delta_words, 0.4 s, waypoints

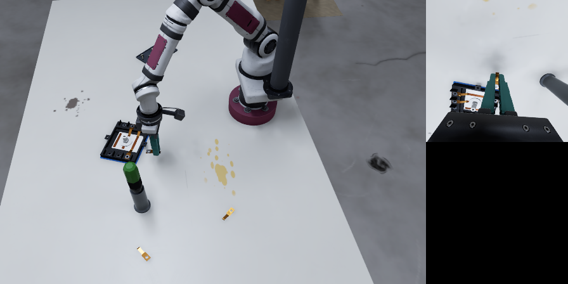R -169 845 637, -1 100 -4, -6 -4 -100, 7. Camera 1661, 0 78 62, 100 -1 0

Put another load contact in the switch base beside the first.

R left 43 up 18 away 13 tipnear 2 ccw 29 tipleft 1 close 7
